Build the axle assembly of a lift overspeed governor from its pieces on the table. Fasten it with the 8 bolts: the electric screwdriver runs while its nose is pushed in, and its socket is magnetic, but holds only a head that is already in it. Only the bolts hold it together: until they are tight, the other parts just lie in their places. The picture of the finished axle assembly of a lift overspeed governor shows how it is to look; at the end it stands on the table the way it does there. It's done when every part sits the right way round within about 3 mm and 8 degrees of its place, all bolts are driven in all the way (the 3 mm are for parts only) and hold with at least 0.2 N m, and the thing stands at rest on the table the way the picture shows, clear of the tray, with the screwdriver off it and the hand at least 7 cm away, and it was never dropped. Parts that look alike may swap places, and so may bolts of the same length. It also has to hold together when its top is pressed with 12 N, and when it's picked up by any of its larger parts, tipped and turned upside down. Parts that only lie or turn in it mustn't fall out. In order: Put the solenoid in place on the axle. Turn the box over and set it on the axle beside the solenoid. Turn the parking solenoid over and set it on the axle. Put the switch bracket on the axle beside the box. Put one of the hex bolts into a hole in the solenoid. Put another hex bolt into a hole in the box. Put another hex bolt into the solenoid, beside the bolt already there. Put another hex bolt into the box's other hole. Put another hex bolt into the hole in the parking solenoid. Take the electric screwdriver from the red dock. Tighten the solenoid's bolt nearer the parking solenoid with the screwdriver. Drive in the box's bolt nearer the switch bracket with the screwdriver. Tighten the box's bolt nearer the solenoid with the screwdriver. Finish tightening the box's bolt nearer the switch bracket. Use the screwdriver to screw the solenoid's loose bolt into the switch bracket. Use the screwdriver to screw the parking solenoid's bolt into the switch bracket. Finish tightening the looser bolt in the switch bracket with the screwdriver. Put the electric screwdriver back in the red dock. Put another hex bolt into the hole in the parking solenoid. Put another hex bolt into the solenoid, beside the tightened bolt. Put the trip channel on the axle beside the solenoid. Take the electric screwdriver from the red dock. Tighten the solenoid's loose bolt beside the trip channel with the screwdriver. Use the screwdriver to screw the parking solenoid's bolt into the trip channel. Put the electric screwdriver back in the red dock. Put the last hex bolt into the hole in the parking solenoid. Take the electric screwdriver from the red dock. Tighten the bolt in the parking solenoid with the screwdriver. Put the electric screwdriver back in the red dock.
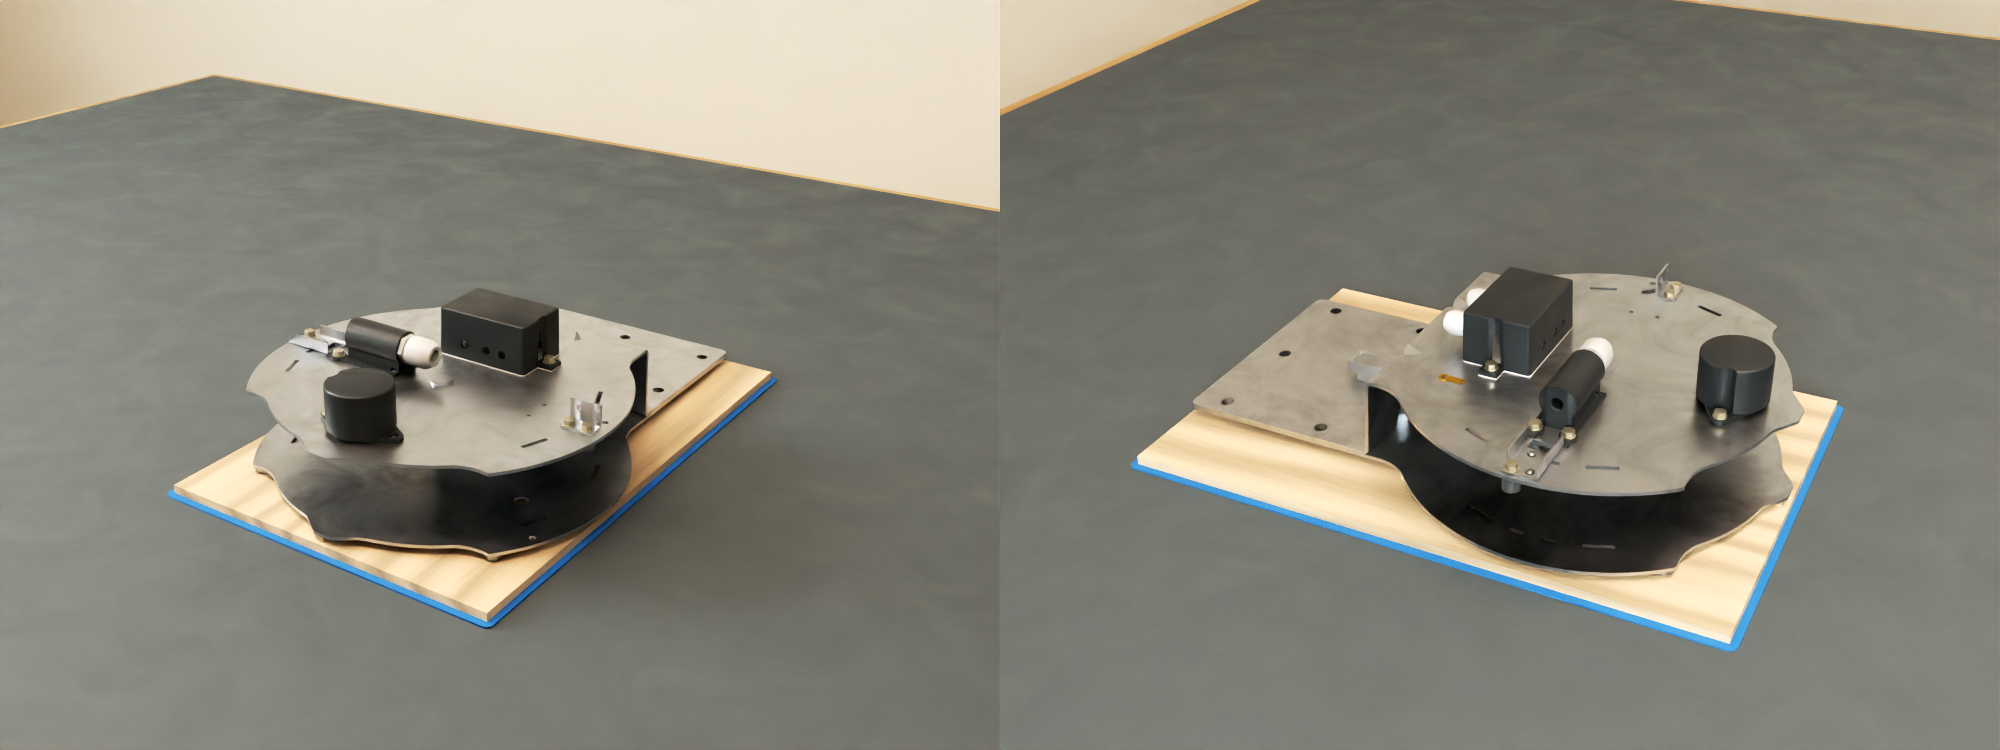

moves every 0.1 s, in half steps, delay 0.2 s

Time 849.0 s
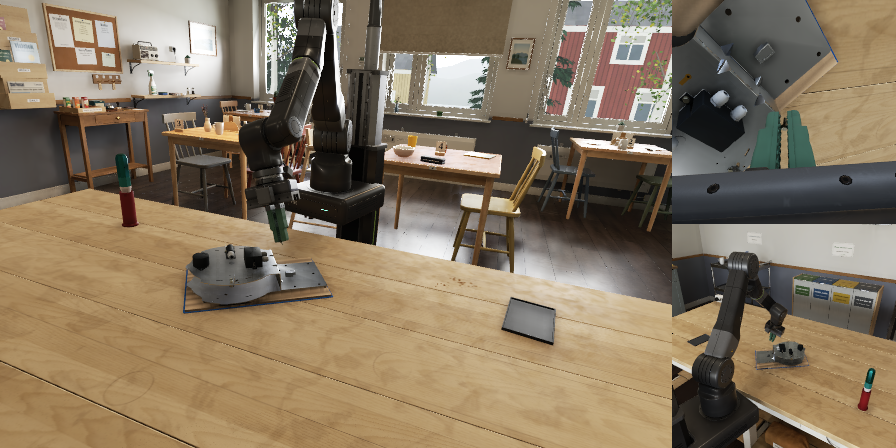C520 R472587462523593473593471479006e486461532

R395508508482470521500
R398512506482468521500
R404518505482468521500
R421522503485476518500
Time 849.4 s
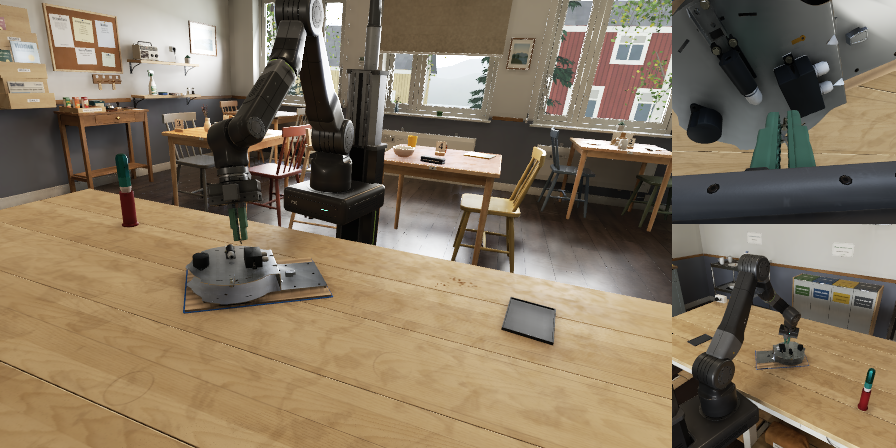C520 R449589463516593466599485505006e475463533

R441524501489484513500
R460522497495490507500
R476520497497496504500
R489514497
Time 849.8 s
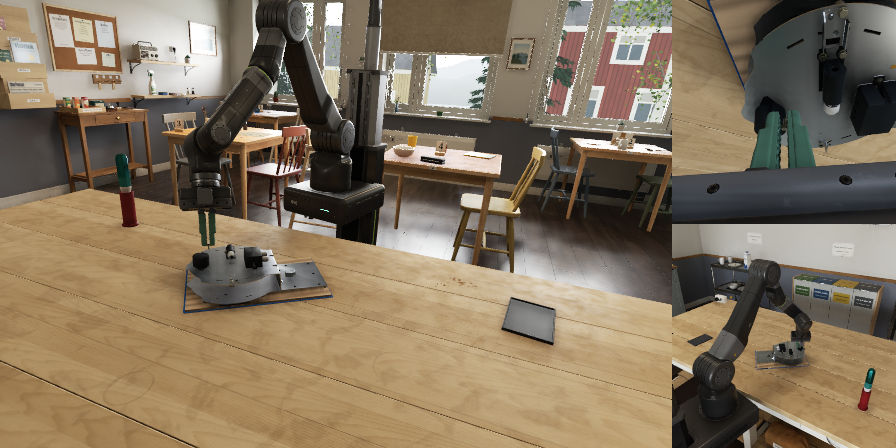C520 R432594463511590458597499525006e465468532

R499508498
hold
R503500501
hold
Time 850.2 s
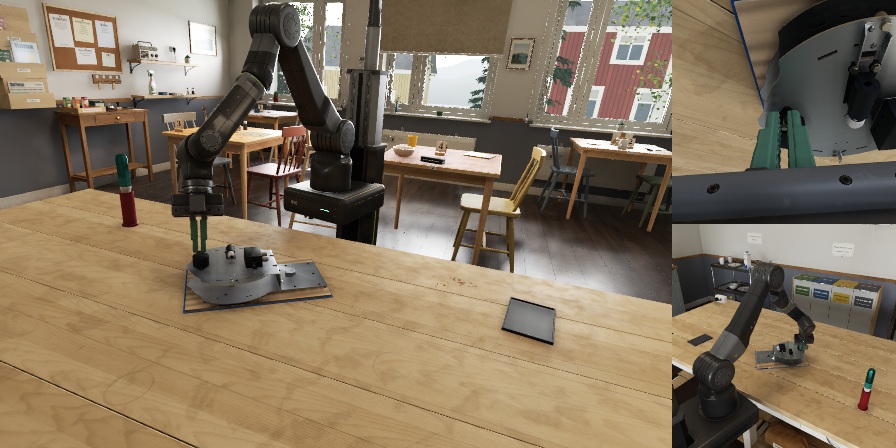C520 R428597462511590457596501526006e462471530

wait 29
R503502501
R503506501
R503508501
R502508499
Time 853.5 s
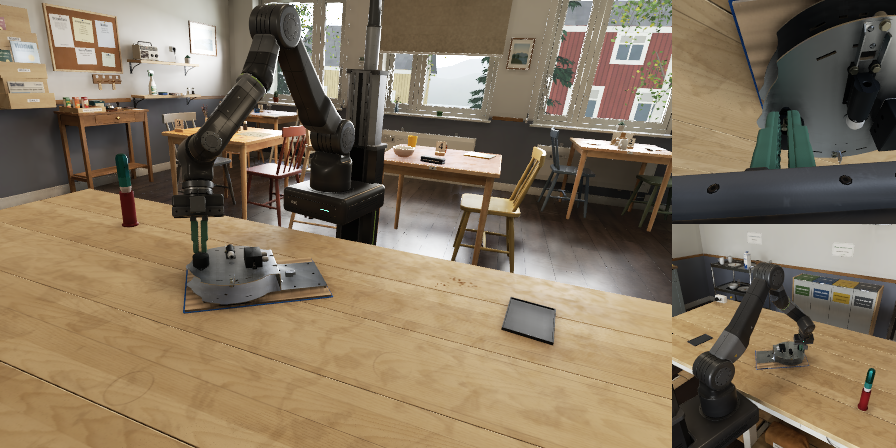C520 R429598462511590457596501526006e462471530

R502506499
hold
R501500502
hold
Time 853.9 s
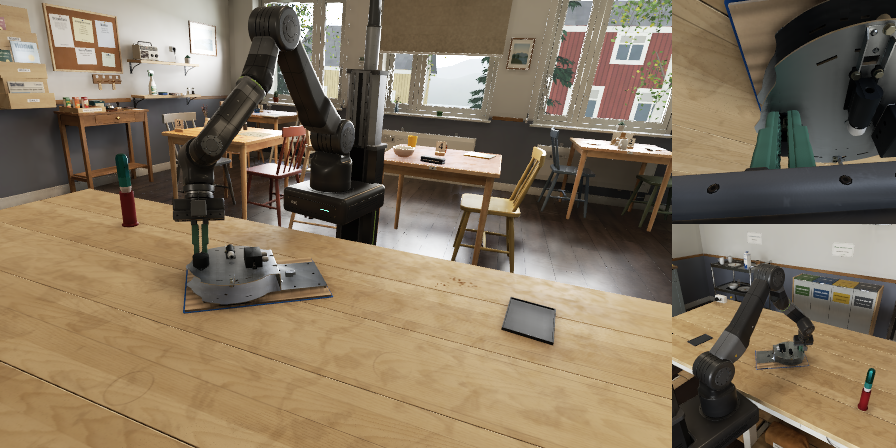C520 R429600462511590458596501526006e462472529

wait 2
R501500502
hold
R499500503
hold
R500500500
hold
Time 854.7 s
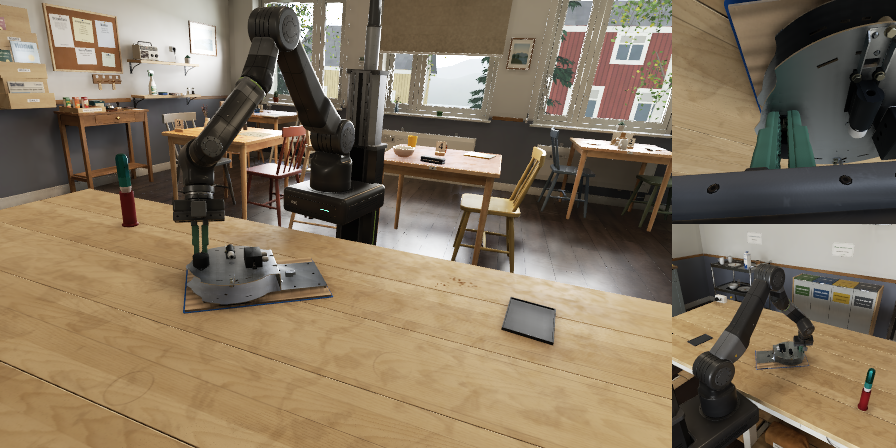C520 R429600462511590457596501526006e462472528

hold
R501500502
hold
R502502503
hold
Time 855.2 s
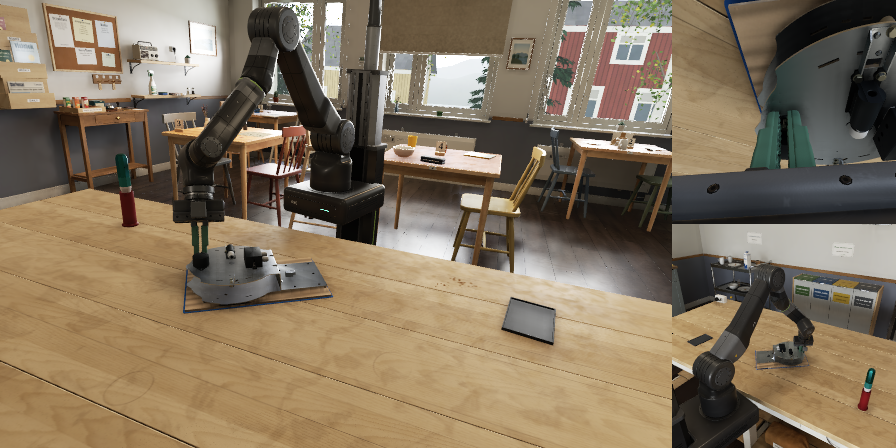C520 R429600462511590457596501526006e462473528

hold
hold
hold
hold
hold
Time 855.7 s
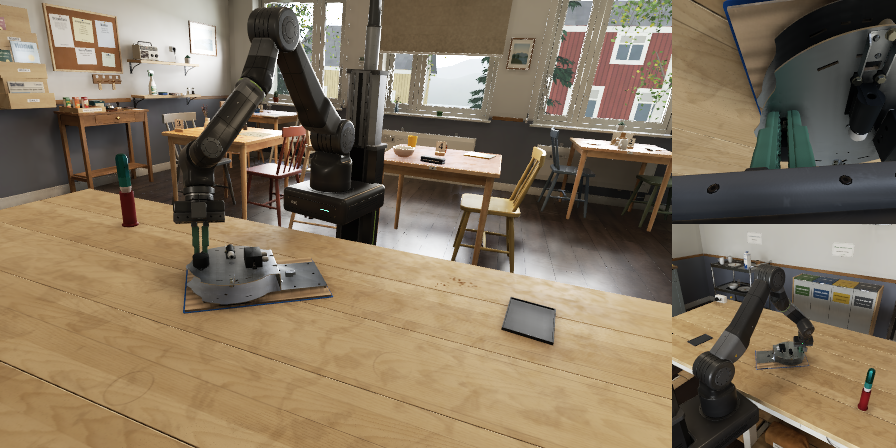C520 R429601462511590458596501526006e462473528

hold
hold
hold
hold
R501498502500500500514
R501498502500500500504
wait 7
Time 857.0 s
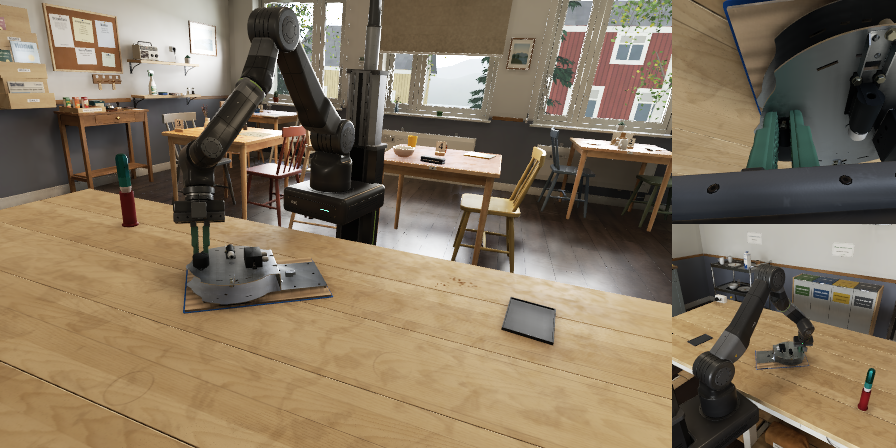C520 R429601462511590458596501526010e462473528

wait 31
R501496502
R499490503
R497482506
R493472513
R487462521502504499500
R476454531503512496500
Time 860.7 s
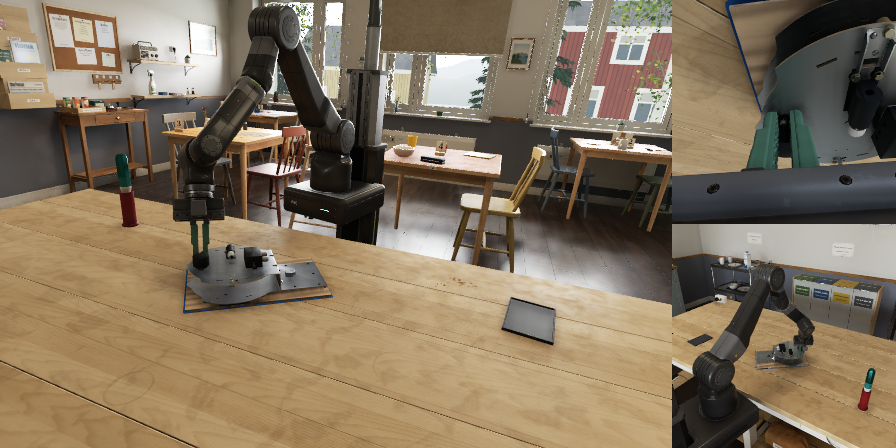C520 R429599463511590458596501526010e462471529

R463448544504524495500
R450446553506538494508
R440446561509546491500
R434446566509552491516
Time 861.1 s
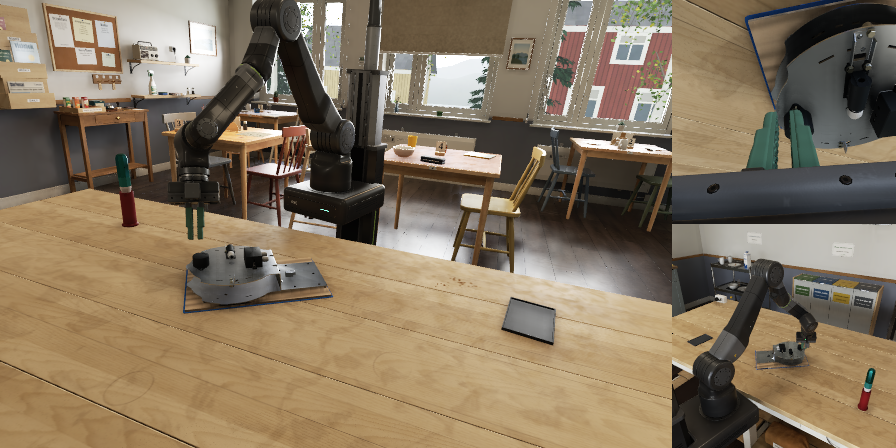C520 R423590469509590458599498517010e462465536

R429450569510554490500
R429452569510554490524
R427456570510556490500
R431456573510556490509
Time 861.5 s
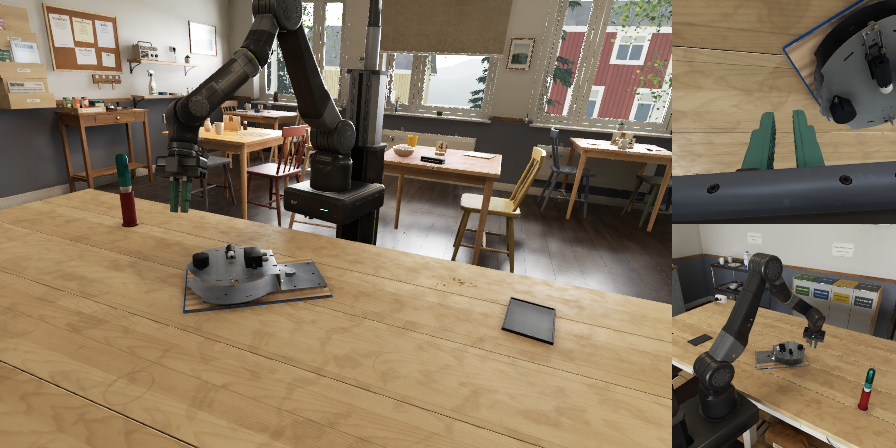C520 R409578483500593463598491480026e461458547

R430458576510554490500
R430460576510554490508
R429462574510556490500
R429464574511558491505
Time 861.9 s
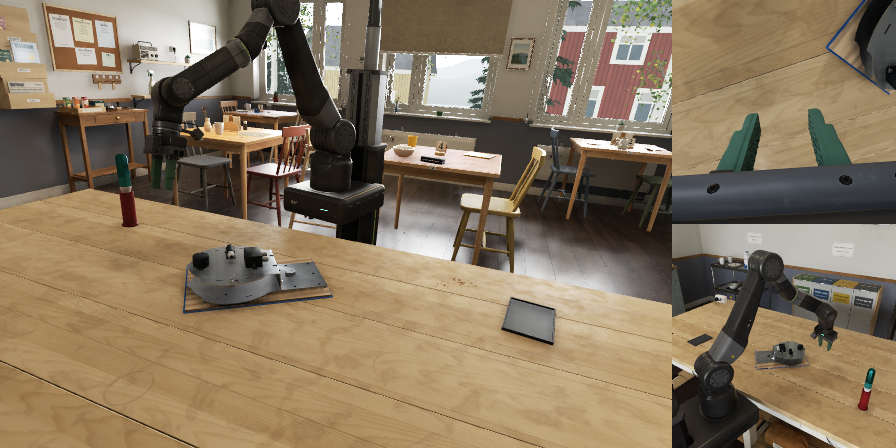C520 R394569498494595471580487441043e459455555

R427464575511558491500
R428466577510556490500
R428468577510556490500
R428470577510558490500
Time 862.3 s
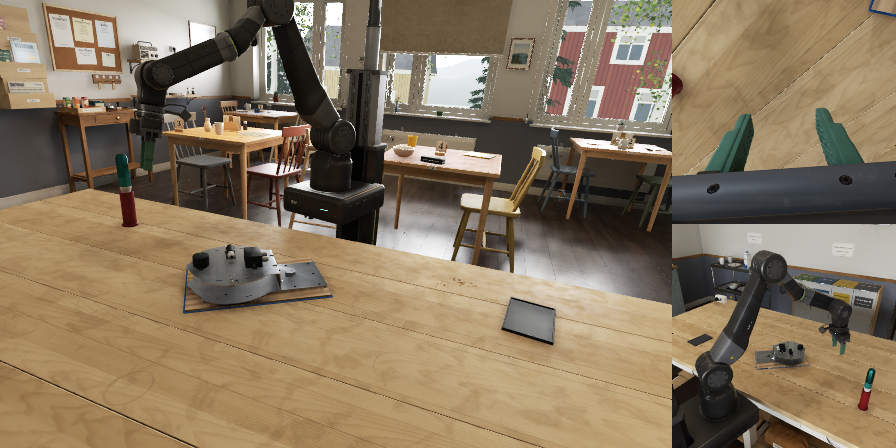C520 R378561515491598482547488413056e454455561

R430474576512560489500
R431480577512560489500
R435484573510558490500
R443490566509552491500
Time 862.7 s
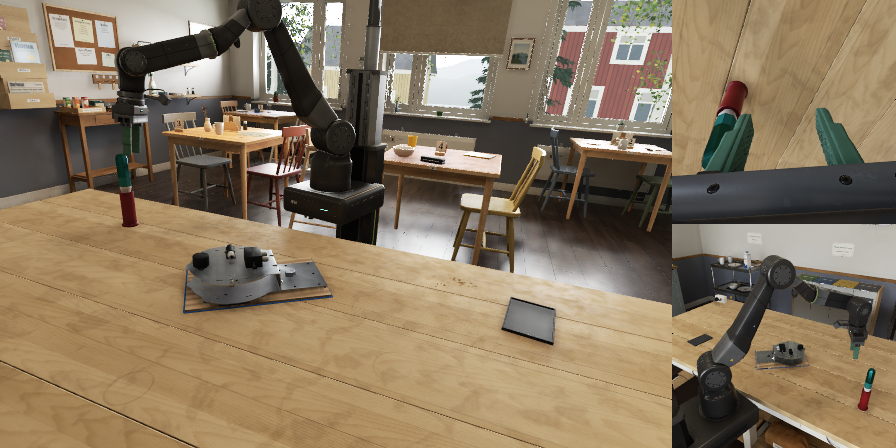C520 R362555531494600493505493400056e445459564

R454498553508540493500
R465504540506528494500
R480504525503514498500
R490506515
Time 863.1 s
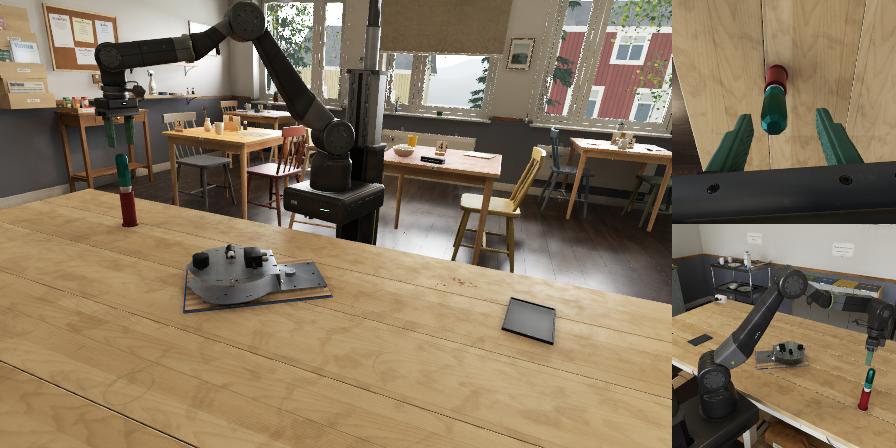C520 R349553545500600501467501406056e435466567

R498504505
R501502502500500500500
hold
hold
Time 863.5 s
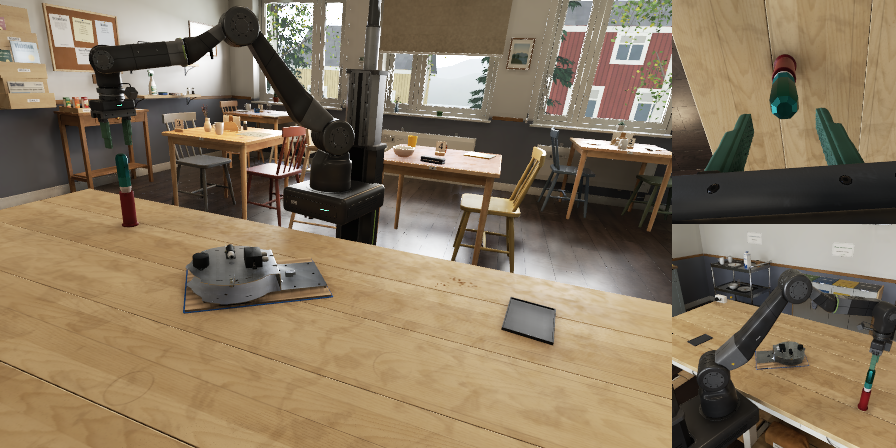C520 R346555549501600502461503408056e431469567

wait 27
R503498501500500500490
R503500501
R504508500
R504520500501500502500
R504532500
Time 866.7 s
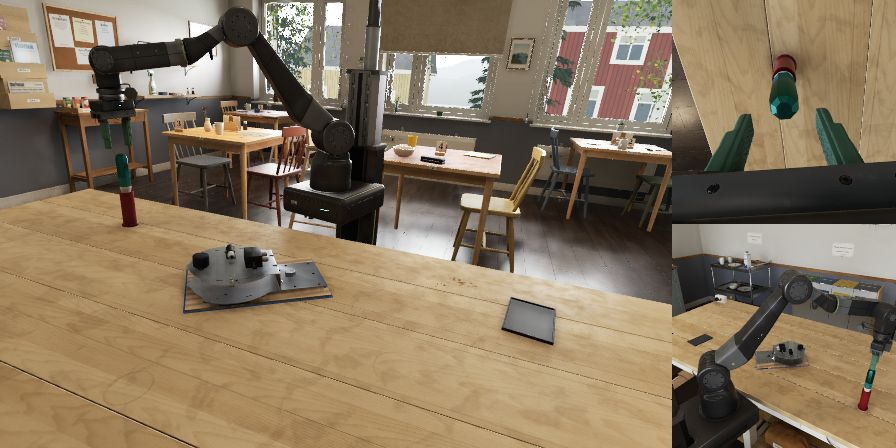C520 R345555549502600502461503408056e431469567

R504542500
R504552503
R504556503
R504558503
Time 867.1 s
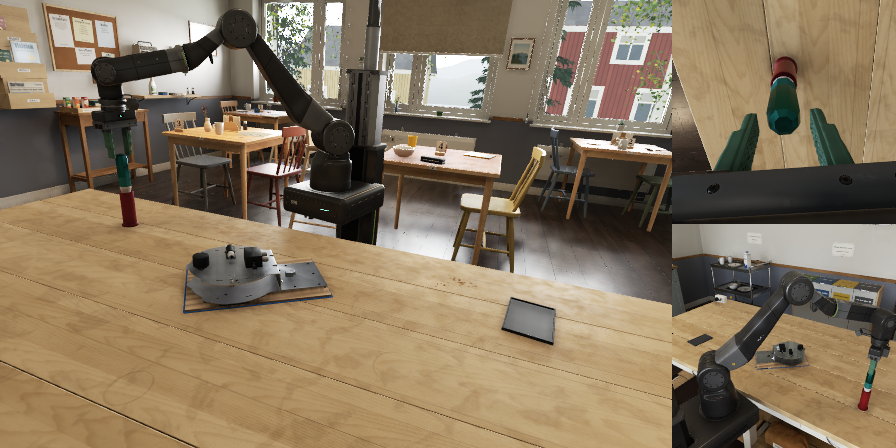C520 R346563549501600503461503408046e430470566

R503554501
R504550503
R503536501
R503524501
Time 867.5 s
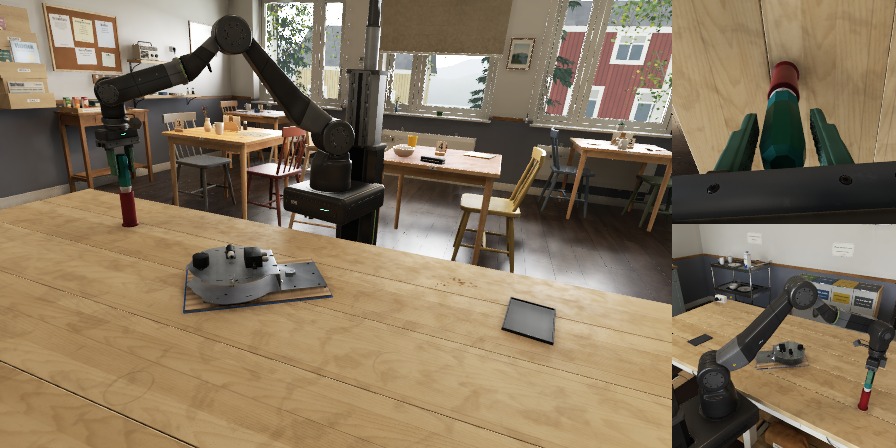C520 R346576549501600503461503408046e426474565

R503514501
R503506501
R503502501
R503500501500500500460
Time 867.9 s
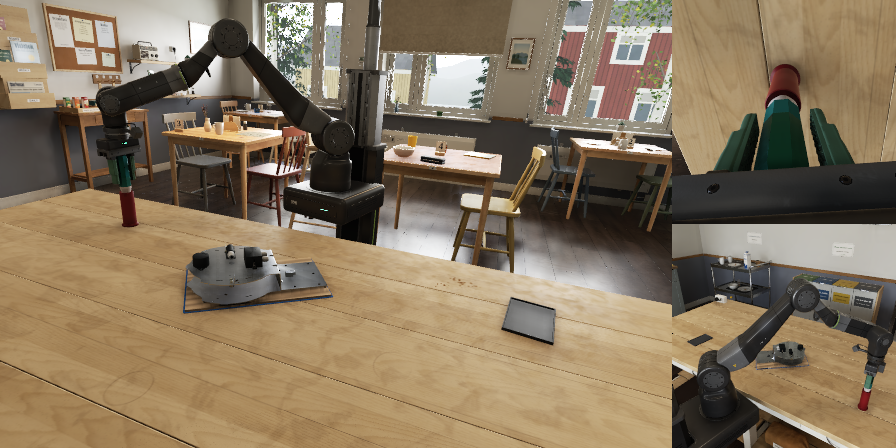C520 R346581549501600503461503408046e425477564

R503500501500500500460
R503500501500500500460
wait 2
R502500499500500500469
hold
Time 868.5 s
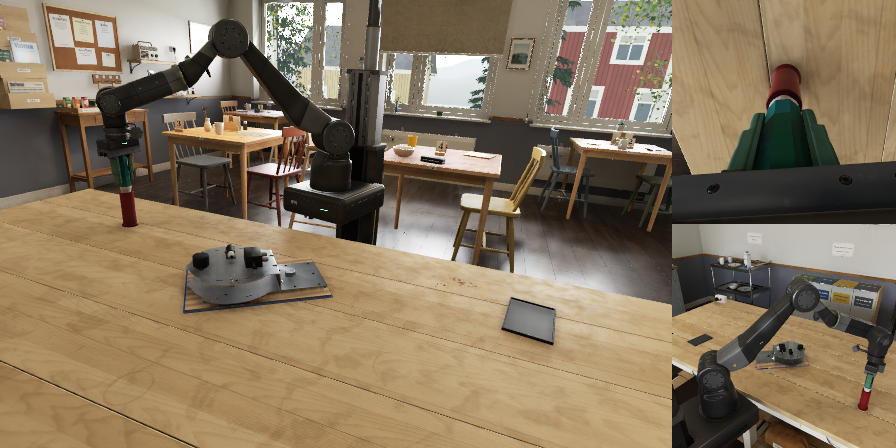C520 R346581549501600503461503408031e424477564

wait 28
R502494499
R502486499
R503472498
R503460498
R502452499
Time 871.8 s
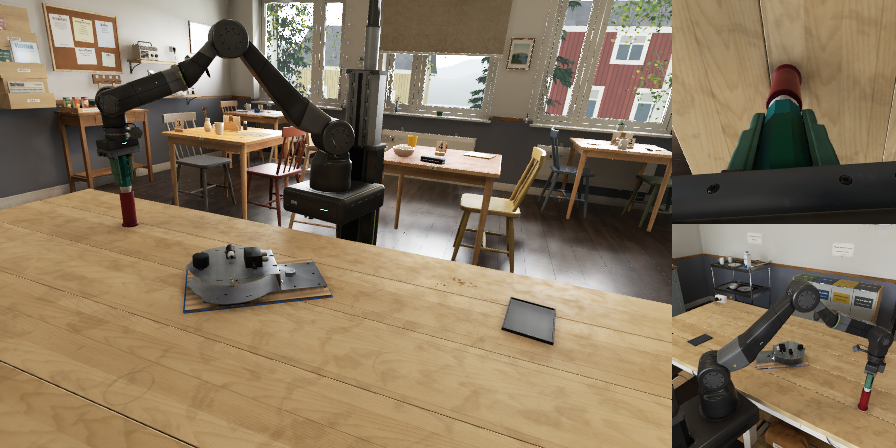C520 R346581549502600503461504408031e425477564

R500450500
R501448502
R503450501
R503450501
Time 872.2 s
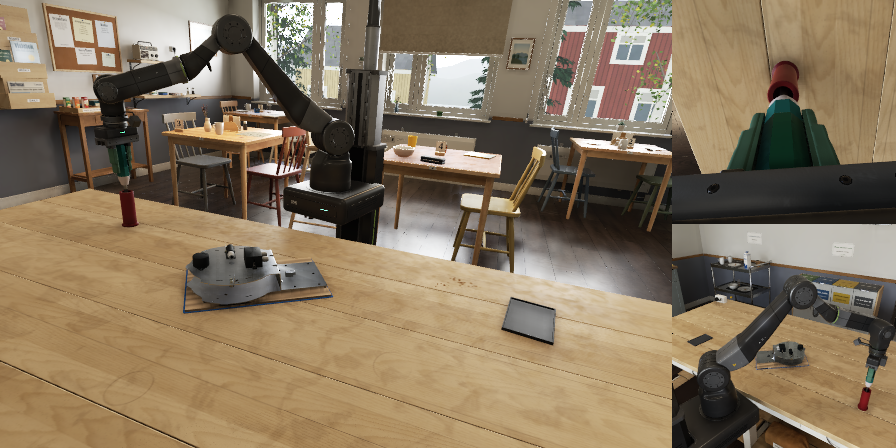C520 R346572549501600503461503408031e427473565

R502450499
R502450499
R503452498
R508452493
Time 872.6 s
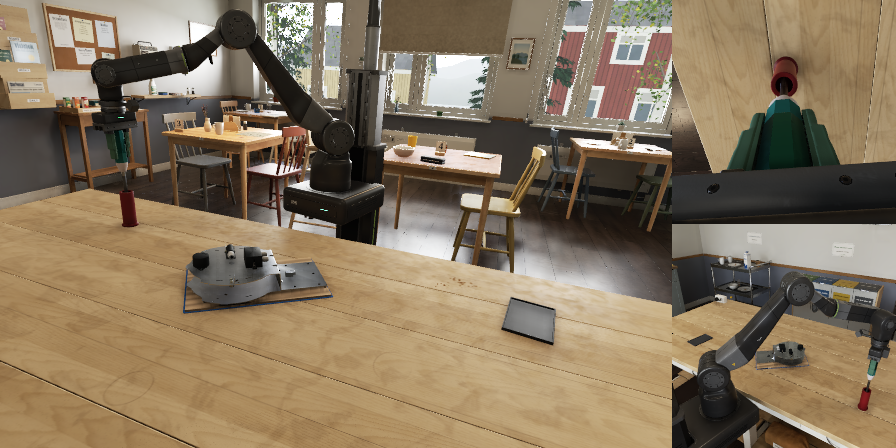C520 R346562549501600503461503408031e430470567

R514458488
R527468474498494501500
R541480459498486501500
R557492443500480500500
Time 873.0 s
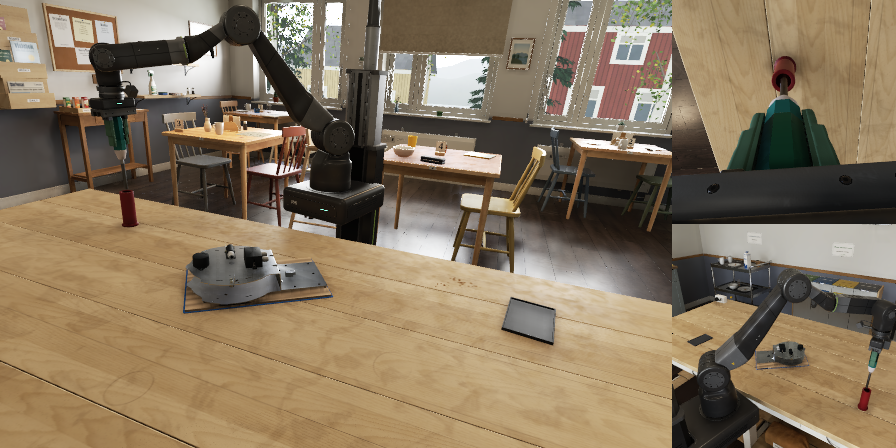C520 R347552547501600503461503408031e433467567

R569502432500478500500
R575504424500478500500
R576502423500478500500
R576502423499478498500
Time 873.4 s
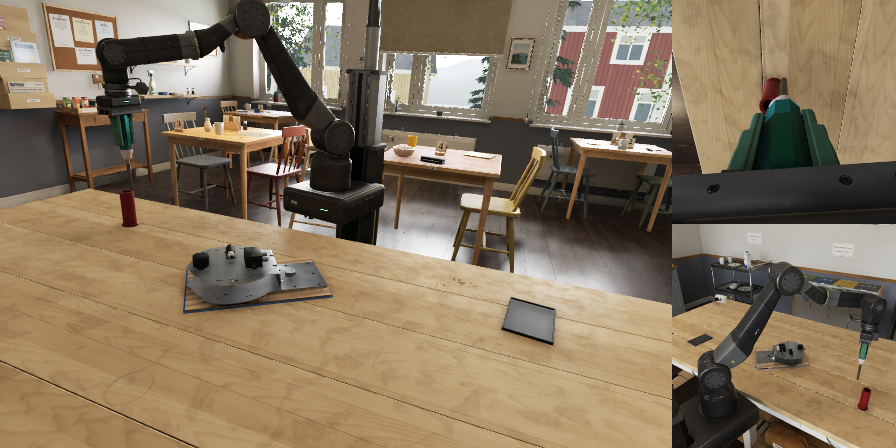C520 R358551536501600503473503404031e441463563

R576504423497478499500
R575504424497478499500
R575504424500478500500
R575504424500478500500
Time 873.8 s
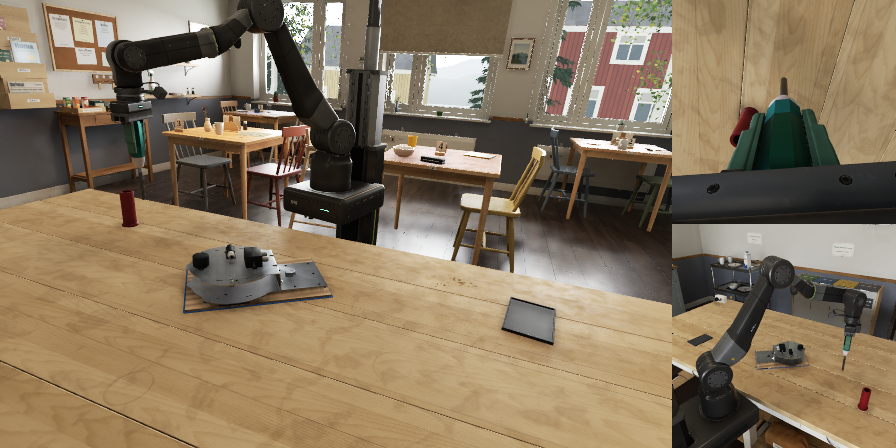C520 R374553519500600502490502401031e450459557

R575504424499478498500
R575502424497478499500
R576504423497478499500
R576504423498476501500
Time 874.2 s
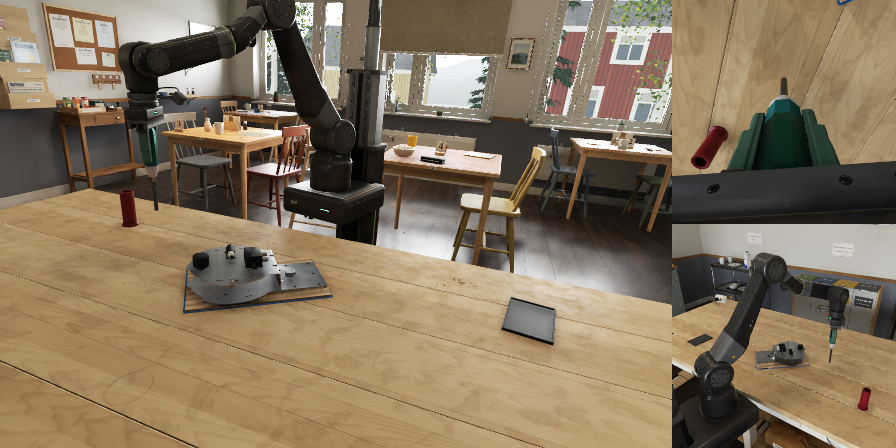C520 R389554502500600502506502400031e458458551

R576506423500476500500
R575506424499478498500
R575506424499478498500
R573506425497478499500
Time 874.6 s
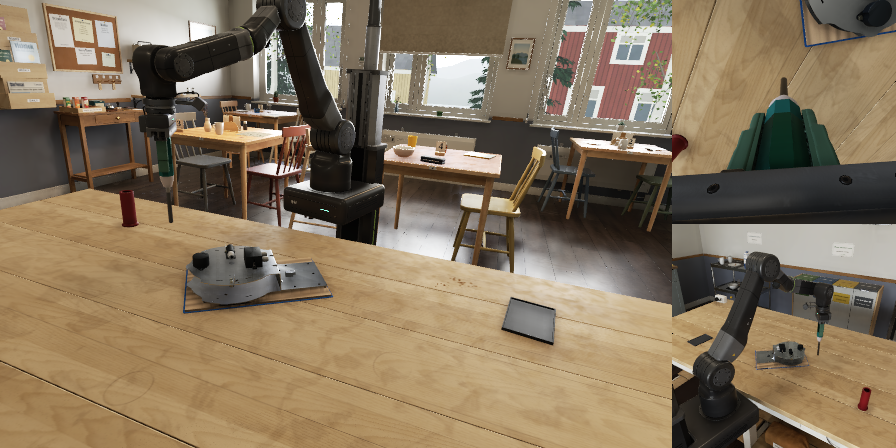C520 R405556485500600502524502403031e465459544

R570504429497478499500
R562504438500480500500
R548504450500484500500
R531504469497490499500
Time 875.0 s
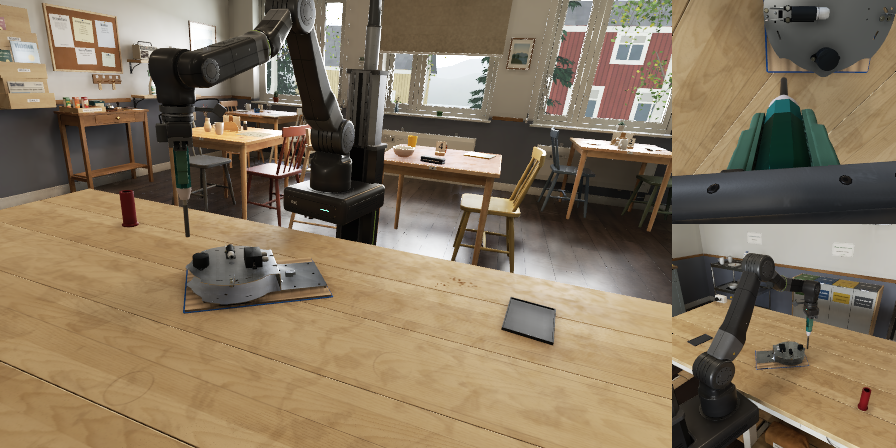C520 R421558469500600501539501408031e472461536

R517502486
R507500496
hold
hold
